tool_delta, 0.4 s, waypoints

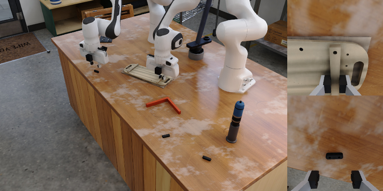R -310 860 1457, 1 100 0, 82 0 -57, 50. L 91 886 1345, 1 100 -1, 82 -1 -57, 12. Camera 917, -1 60 80, 100 2 0

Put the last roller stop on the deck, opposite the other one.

R500500500 L500500501500500500515
